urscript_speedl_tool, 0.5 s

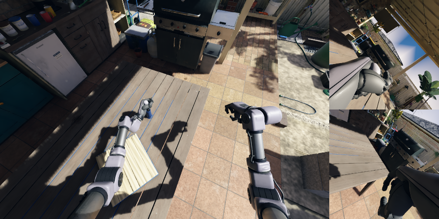R 384 625 321, 0 100 0, -18 0 98, 5, tips 15 32 108, 22 61 109, 5 44 74, -11 41 66, -27 37 59. L -63 659 446, 93 -12 34, 35 7 -93, 0, tips 35 -63 103, 21 -37 69, 5 -36 68, -11 -33 63, -26 -33 57. Base. Head 0 60. Camera 1613, 0 87 50, 100 0 0

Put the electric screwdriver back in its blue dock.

speedl(in_tool([0.000, 0.000, 0.000, 0.00, 0.00, 0.00]), a=5) # right
rq_move(241) # right
set_thumb([0.000, 0.000, 0.000]) # right
set_index([0.000, 0.000, 0.000]) # right
set_middle([0.000, 0.000, 0.000]) # right
set_ring([0.000, 0.000, 0.000]) # right
set_little([0.000, 0.000, 0.000]) # right
speedl(in_tool([-0.024, 0.001, -0.002, 0.00, 0.00, 0.00]), a=5) # left
rq_move(255) # left
set_thumb([0.000, 0.000, 0.000]) # left
set_index([0.000, 0.000, 0.000]) # left
set_middle([0.000, 0.000, 0.000]) # left
set_ring([0.000, 0.000, 0.000]) # left
set_little([0.000, 0.000, 0.000]) # left
set_base([0.000, 0.000, 0.000])
set_head([0.00, 0.00])
